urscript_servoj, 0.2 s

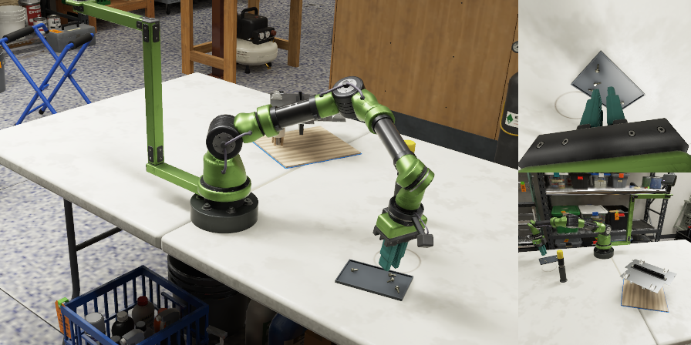R joints 51 66 -72 82 27 105 131, 16 -462 823, 6 18 -98, -94 34 0, 13. Camera -1131 -1054 1618, 69 58 -43, 65 -76 3
servoj([0.8835, 1.1490, -1.2569, 1.4387, 0.4678, 1.8398, 2.2903])
rq_move(219)

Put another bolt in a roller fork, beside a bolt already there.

servoj([0.9897, 1.1956, -1.2189, 1.3042, 0.4262, 2.0139, 2.4288])
